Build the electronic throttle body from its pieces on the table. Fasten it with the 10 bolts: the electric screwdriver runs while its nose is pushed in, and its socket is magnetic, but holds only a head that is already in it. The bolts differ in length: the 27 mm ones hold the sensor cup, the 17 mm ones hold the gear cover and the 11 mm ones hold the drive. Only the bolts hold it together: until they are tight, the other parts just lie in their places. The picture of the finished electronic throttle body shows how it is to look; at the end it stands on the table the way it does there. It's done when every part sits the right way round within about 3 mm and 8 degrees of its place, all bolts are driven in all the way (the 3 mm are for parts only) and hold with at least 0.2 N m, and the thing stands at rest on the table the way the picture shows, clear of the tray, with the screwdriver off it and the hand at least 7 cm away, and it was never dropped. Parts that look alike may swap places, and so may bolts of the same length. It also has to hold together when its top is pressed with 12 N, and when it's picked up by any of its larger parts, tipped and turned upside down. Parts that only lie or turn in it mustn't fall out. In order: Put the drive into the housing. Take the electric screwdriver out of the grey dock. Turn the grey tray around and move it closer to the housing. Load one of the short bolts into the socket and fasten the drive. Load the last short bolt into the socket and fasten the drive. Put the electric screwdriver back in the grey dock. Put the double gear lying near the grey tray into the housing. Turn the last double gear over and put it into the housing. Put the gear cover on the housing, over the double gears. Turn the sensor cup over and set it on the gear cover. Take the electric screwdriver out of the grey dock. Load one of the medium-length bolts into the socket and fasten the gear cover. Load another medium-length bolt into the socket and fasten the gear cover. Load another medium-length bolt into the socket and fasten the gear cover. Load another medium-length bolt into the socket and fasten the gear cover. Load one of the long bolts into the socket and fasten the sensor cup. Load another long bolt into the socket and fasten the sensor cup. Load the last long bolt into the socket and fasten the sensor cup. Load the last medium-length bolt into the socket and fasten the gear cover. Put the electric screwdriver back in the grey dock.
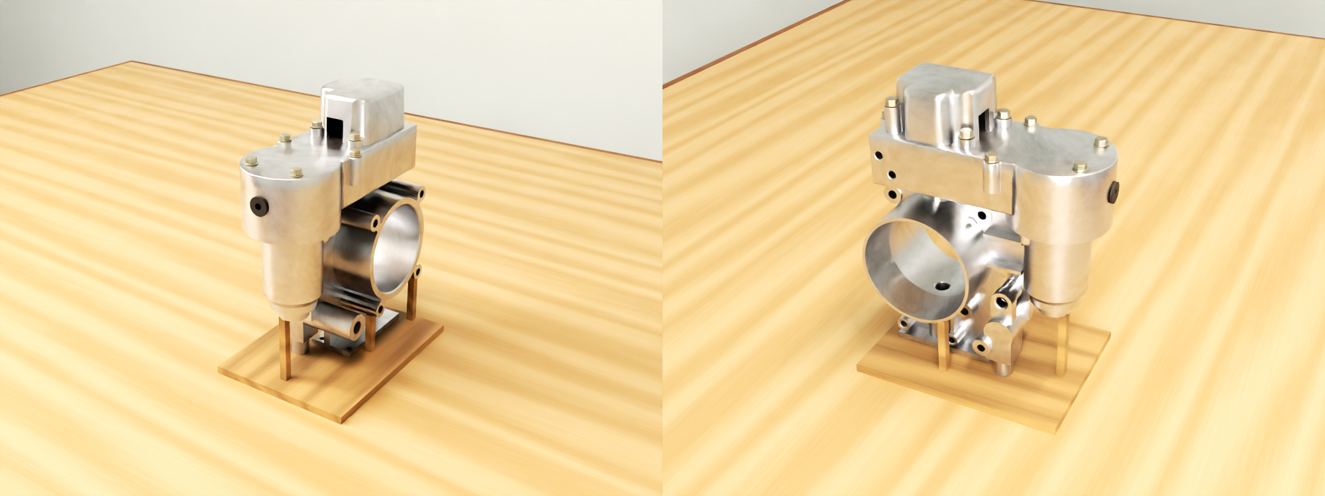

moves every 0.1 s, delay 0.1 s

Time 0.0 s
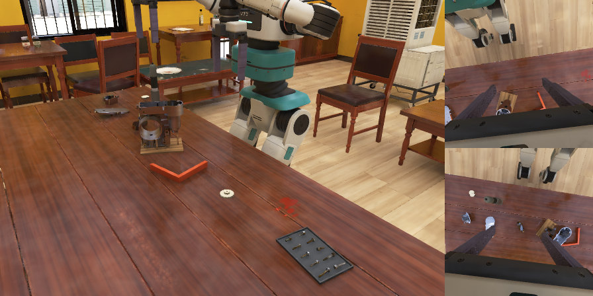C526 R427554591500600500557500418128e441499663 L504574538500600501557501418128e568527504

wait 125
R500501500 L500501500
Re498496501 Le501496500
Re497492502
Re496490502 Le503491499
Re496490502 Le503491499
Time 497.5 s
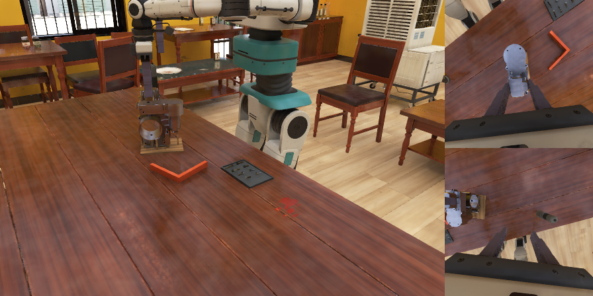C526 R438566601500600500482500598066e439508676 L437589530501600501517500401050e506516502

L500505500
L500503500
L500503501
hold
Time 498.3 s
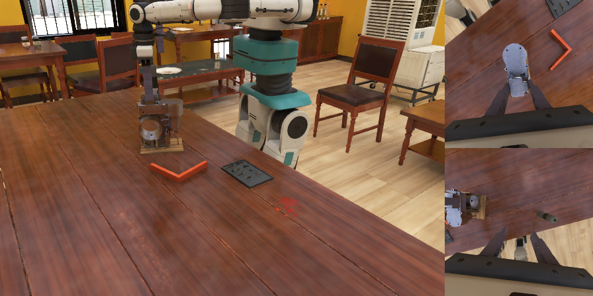C526 R438566601500600500482500598066e439508676 L437592530500600500517500401050e506517501

hold
hold
hold
hold
hold
hold
hold
hold
L499500500
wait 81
L500500500500500500514
L500500500500500500512
hold
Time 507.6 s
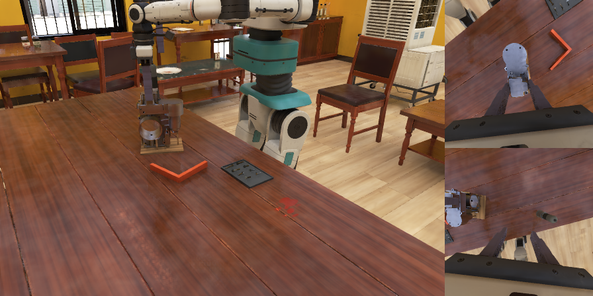C526 R438566601500600500482500598066e439508676 L437592530500600500517500401050e506517502

hold
hold
hold
R500500501500499500500
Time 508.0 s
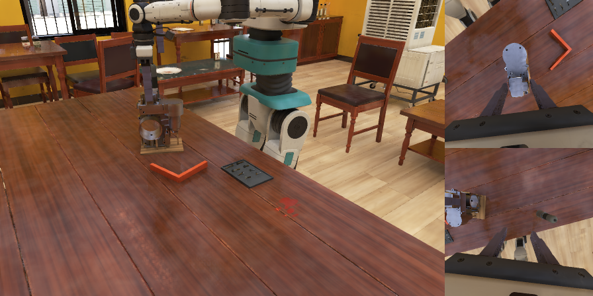C526 R438566601500600500482500598066e439508676 L437592530500600501517500401062e506517502

R498502504500496500500 L500497500
R495505509500493500497 L501492500
R489508518500487500507 L500485500
R485511526500481500504 L500479500
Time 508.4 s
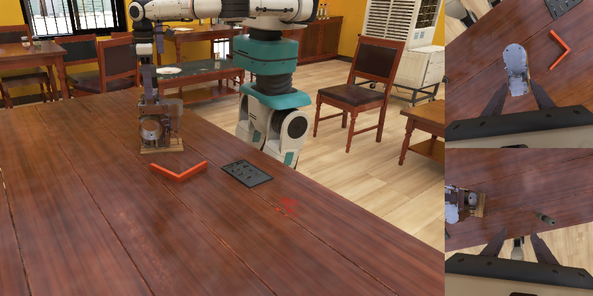C526 R436567604500600500474500597066e440509678 L437589530500600501517500401062e506516502

R482513532500477500500 L500476500
R481515535500475500490 L501477500
R481515537500474501494 L501483500
R481514536500475501500 L500489499
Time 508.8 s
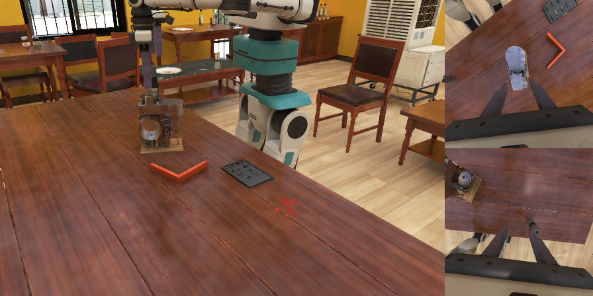C526 R429574619500600499441501581055e443514690 L437579530500600501517501401062e507512502

R483514530501478500500e511504522
R487513523501483500500 L500499500e500496501
R492510515500489500500
R497507508500494500500
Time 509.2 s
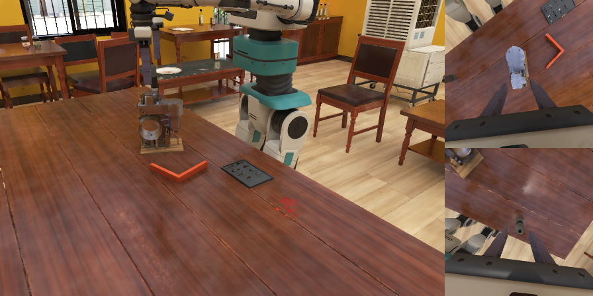C526 R422579631500600500420500560057e448517701 L437577530500600501517500401062e507510502

R499504503
hold
R500500500
hold
hold
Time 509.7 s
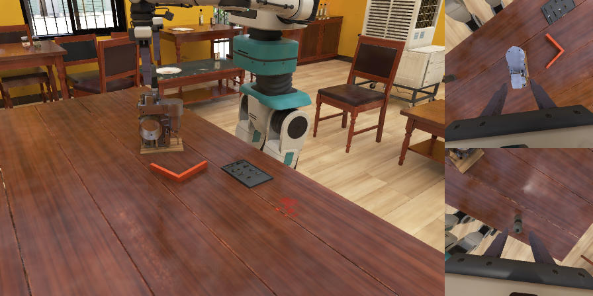C526 R422581632500600500418500557057e449517702 L437577530500600501517501401062e507510502

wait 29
R500502500
R500508500
R501516500500501500500
R501526499500503500500
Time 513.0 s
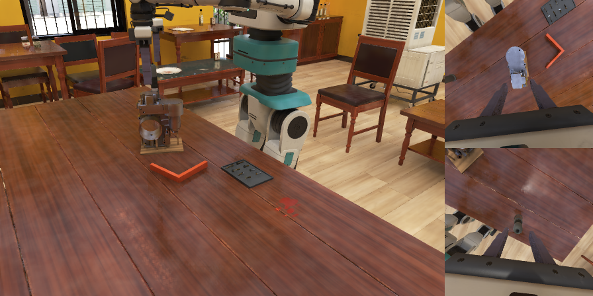C526 R422583632500600500418500557057e449518702 L437577530500600501517501401062e507510502

R502533499500503501500
R502534500500502501500
R502532501
R501529500
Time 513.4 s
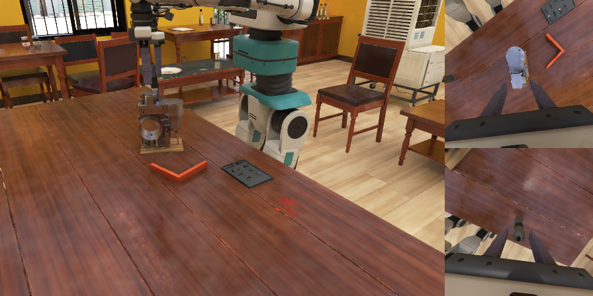C526 R423597632500600500420500561057e449522702 L437577530500600501517501401062e507510502

R500529499
R499528499
R500526499
R501519499
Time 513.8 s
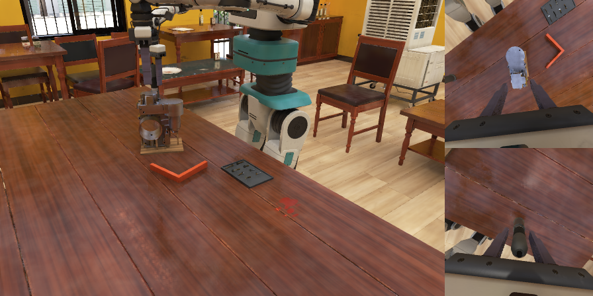C526 R423610632500600500420500560057e449527701 L437577530500600501517501401062e507510502

R500512500
R500506500
hold
hold
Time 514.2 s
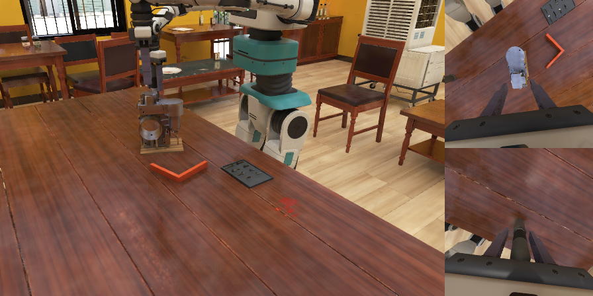C526 R423615632500600500420500560057e448529700 L437577530500600501517501401062e507510502

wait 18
R500500500500500500460
R500500500500500500460
R500500500500500500460
hold
R500500500500500500464
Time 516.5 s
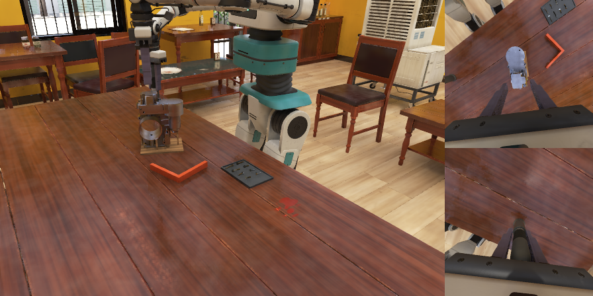C526 R423615632499600500420499561030e448529700 L437577530500600501517501401062e507510502

hold
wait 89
L500500500501500500495
R502497498 L503500497
R502492498 L507500494500500500483
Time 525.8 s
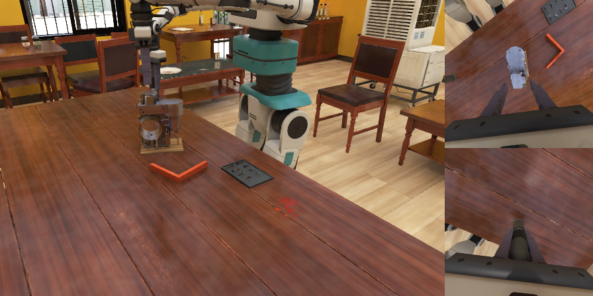C526 R423615632499600500420499561030e448529700 L437577530500600501517501401062e507510502

R502483499 L514501489
R502474500 L521503483500500501481
R501469500 L527506476500499501500
R500467499e500486502 L530508471500499501489
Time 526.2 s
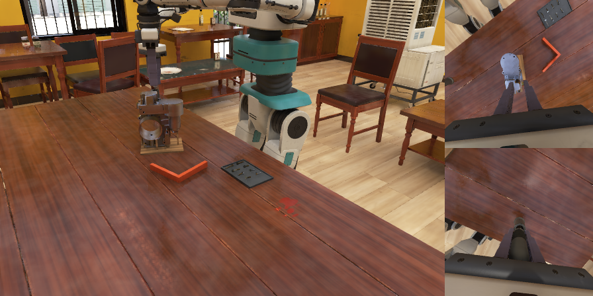C526 R423606632499600500420500560030e449527702 L444578524499600501517501402027e512510496

R500467500 L531511469500499501500
R500466500 L531512469500499501496
R500468494 L529513473e532503482
R501471486 L526512478500499500500
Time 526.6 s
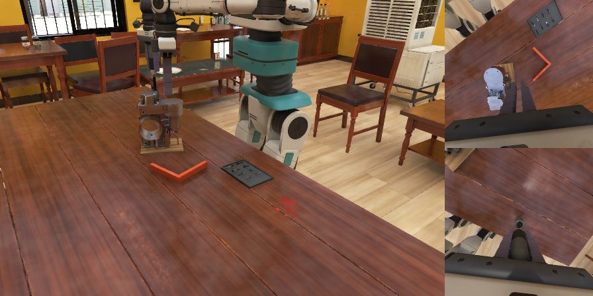C526 R423592632499600500420500561030e449522703 L457583510497600501519501402012e528513484

R501473475 L518509484
R502474465500499500500 L512508490
R503474459 L506504495
R504474458500499500500
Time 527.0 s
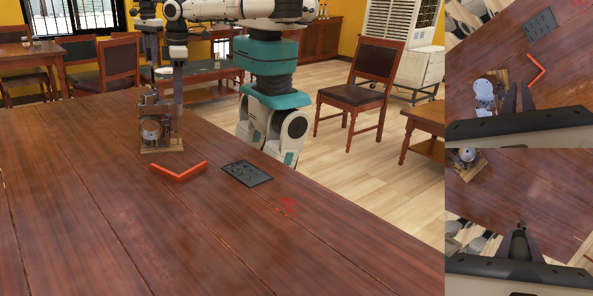C526 R424580619500600500420500560030e444517694 L465587504497600501520502402012e537514479

R503475458
R502476458500499500500 L500500500
R502475457499499500500
R503474457499498500500
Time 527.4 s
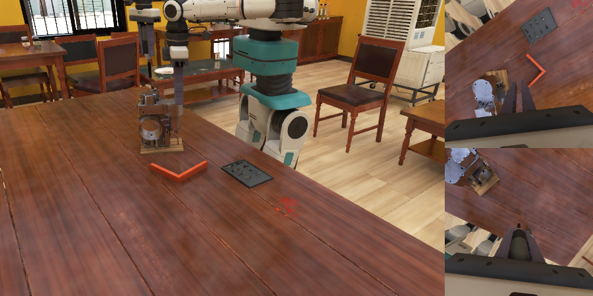C526 R425569600500600501419500559030e439512675 L465587504497600501520501402012e538514479

R503475457
R502477457
R502477459500499501500
R501477464
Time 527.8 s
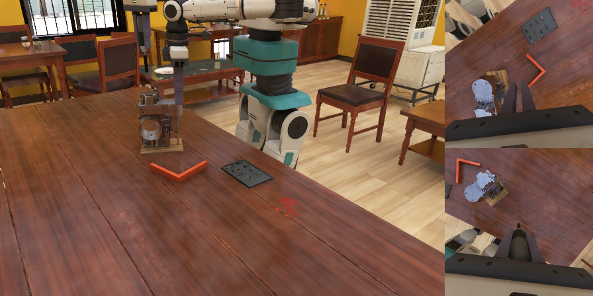C526 R425559581501600501418500557030e438507656 L465587504497600501520501402012e538514479

R501482472499499501500
R501489481
R500494490
hold
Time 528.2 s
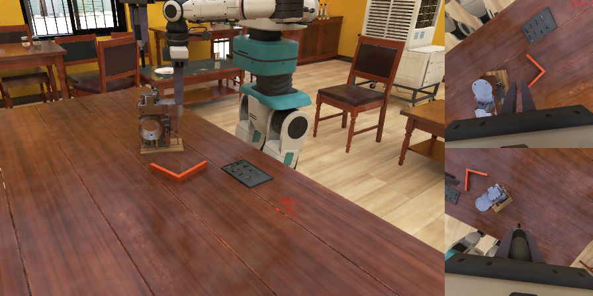C526 R426552570500600500417500556030e441502642 L465587504497600501520501402012e538514479

hold
R500500500
hold
hold
hold
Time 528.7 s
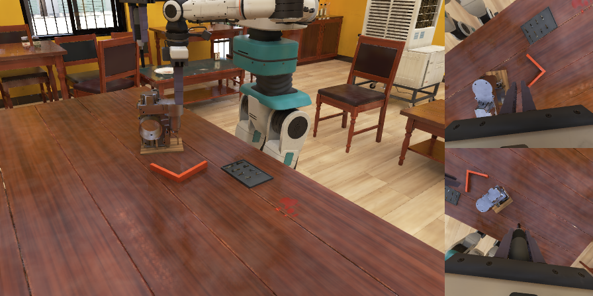C526 R426552570500600500417500556030e442502641 L465587504497600501520501402012e538514479

R500497500 L500498500 B500500503
R502497496500499500500 L504498497500499500500 B500500513
R505498487500497500500 L511499492500497500500 B500500528
R509499478500495500500 L520500485500495500500 B500500544
R513499474500494501500 L525500483500494500500 B500500556
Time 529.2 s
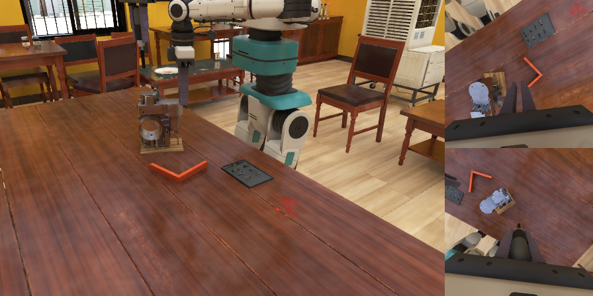C526 R428552562500600500414501551030e441502634 L471587499497600500526501403012e546514478

R514499476500495501500 L524500486500494500500 B500500563
R511499483500496501500 L519500492500496500500 B500500565
R506499491 L512500497500498500500 B500500564
R501499499499499500500 L503499500 B500500558
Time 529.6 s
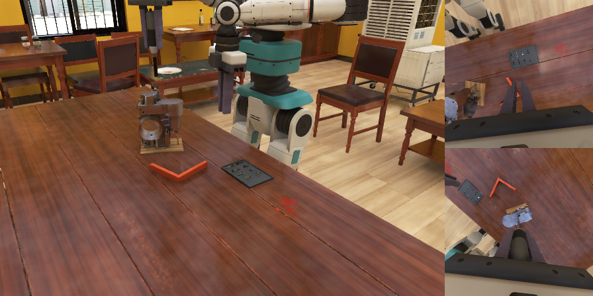C526 R446552531500600501404500527030e445501604 L504587481497600500550501414012e581515478

R496499505499501500500 L494499502500501500500 B500500547
R489499511500503499500 L484500504500503499500 B500500533
R483499517500505499500 L476500506500505499500 B500500517
R479499521500506500500 L471500507500506500500
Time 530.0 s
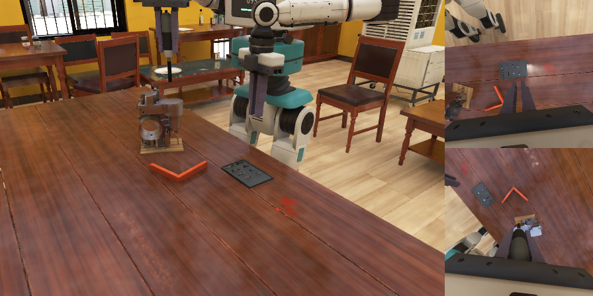C526 R458551518499600500401499513030e446501590 L522587476497600499562502421012e599515484

R481499520500506500500 L473500507500506500500
R488499514 L482500505500504500500
R495499506500502500500 L492500502
R499501502 L497502500e497497500
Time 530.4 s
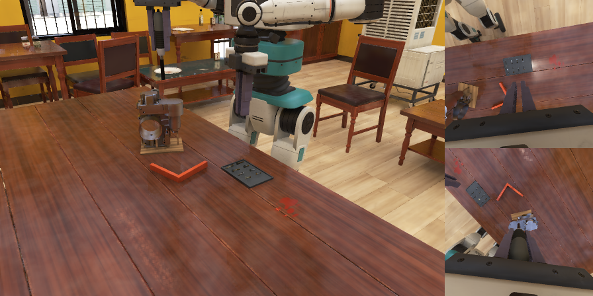C526 R451552525500600500402500520030e439502597 L512587479497600500556501417012e589515483

hold
hold
hold
hold
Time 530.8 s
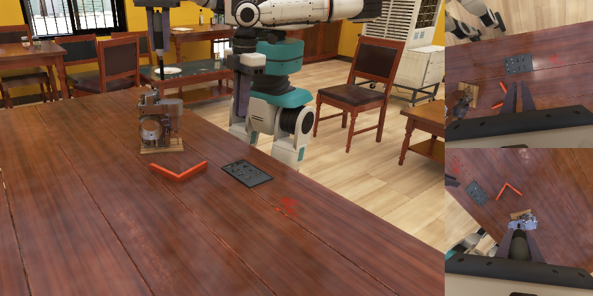C526 R450552525500600500402500521030e438502598 L511587479497600500556502417012e588514483

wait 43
L500502500
L500506500
L500514500
L500525500
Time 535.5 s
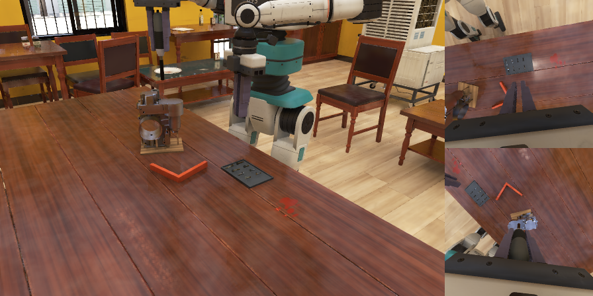C526 R450552525500600500402500521030e438502598 L511589479497600500556502417012e588515483

L501534499
L502540500
L501543501
L501544501499500500500
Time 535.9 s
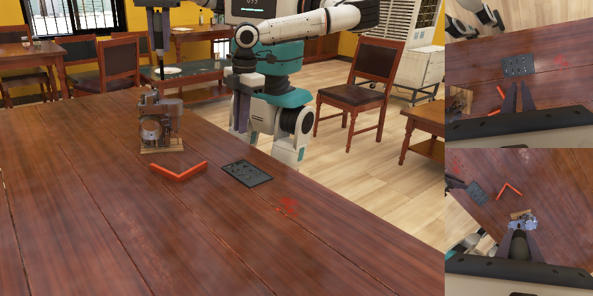C526 R450552525500600500402500521030e438502598 L512603479497600500556502417012e587521483

L501543501
L500539500
L500531500
L501520500e496506501
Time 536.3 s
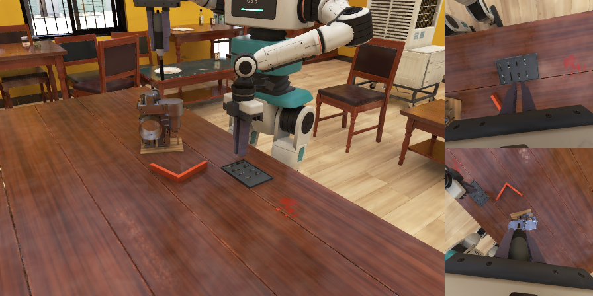C526 R450552525500600500402500521030e438502598 L512622479498600499556501417012e584529484

L500511500
hold
L501501501500501500500
hold
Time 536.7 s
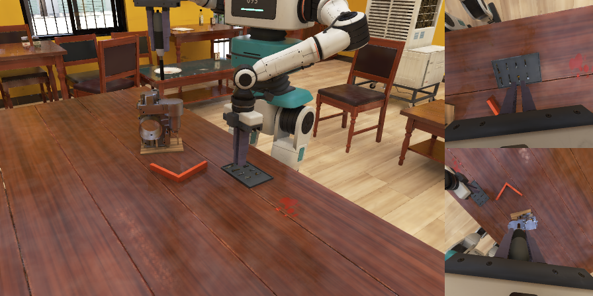C526 R450552525500600500402500521030e438502598 L512628479497600499556501417012e583531484

hold
hold
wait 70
L499503499
L499506498
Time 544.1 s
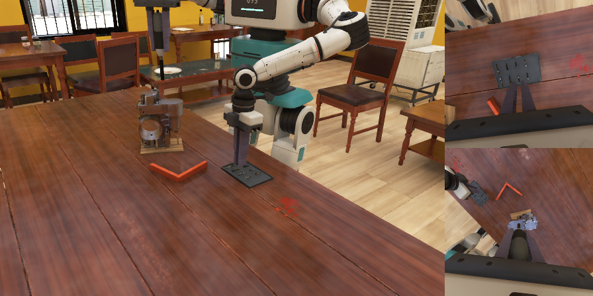C526 R450552525500600500402500521030e438502598 L512628479497600499555501417012e583531484

L499509499
L499512500
L499513500
L500512500
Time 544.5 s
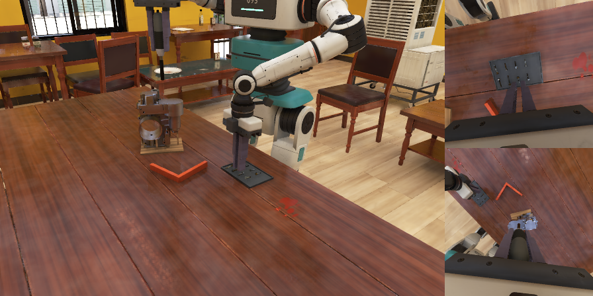C526 R450552525500600500402500521030e438502598 L512632479497600499555501417012e582533484

L500511499499499500500
L499509499
L499506500
L500503500
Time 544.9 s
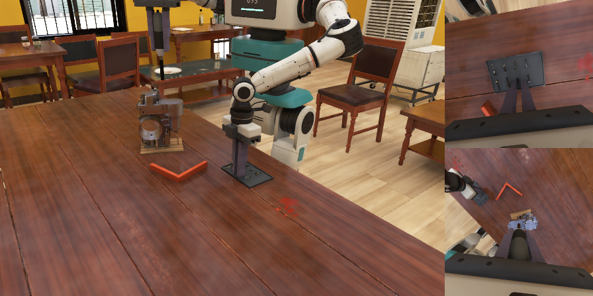C526 R450552525500600500402500521030e438502598 L511637478498600499556500417012e580536485

L500501500
hold
hold
L500500500
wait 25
L500500500500500500488
L499501500
L499502500
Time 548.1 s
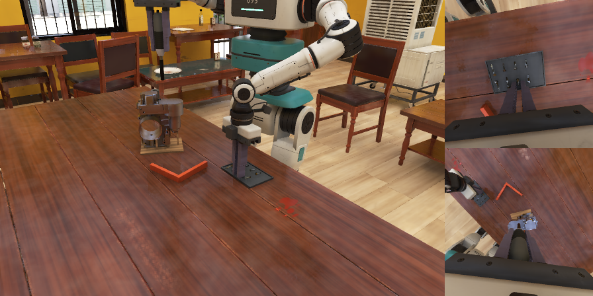C526 R450552525500600500402500521030e438502598 L511638478498600498556500417012e580536485

hold
hold
hold
hold
hold
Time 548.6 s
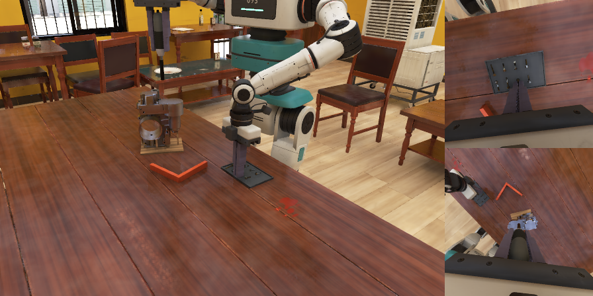C526 R450552525500600500402500521030e438502598 L511638478498600498556500417003e580537485

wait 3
L499499499
L499497499500500501500
R504499502500498500500 L498491501501499502500
R511498504500495500500 L497485503502496503500
R522499507500490500500 L494482510506490504500
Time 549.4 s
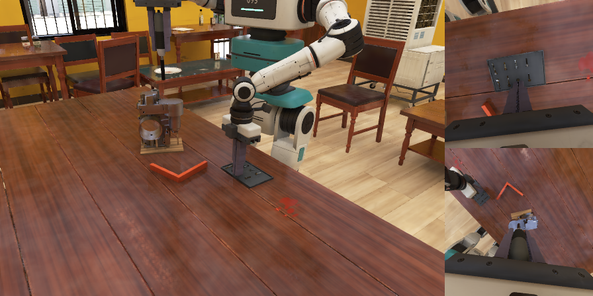C526 R452552526500600500402500519030e438502598 L510635479496600499557502418003e580536485

R533501509500486500500 L490480517510485507500
R540501511501483500500 L485479522514480510500
R543501513501481499500e504491499 L483479526517476511500
R537504511500483499500 L484480529519475510500
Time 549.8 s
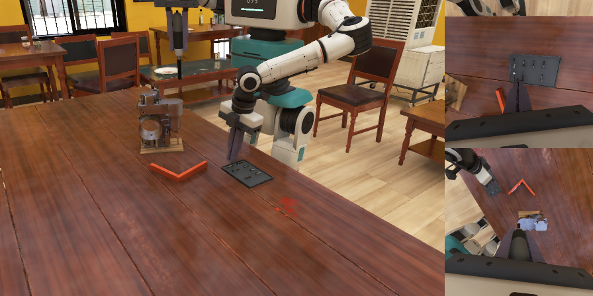C526 R467553530499600500400499496030e438502597 L505626487482597514575522437003e586534484

R528507508500487499500 L484479529521476509500
R517508504501492499500 L483479528522477508500
R508506501 L482479528523478507500
R503503500500499500500 L482479528525478506500e511506503
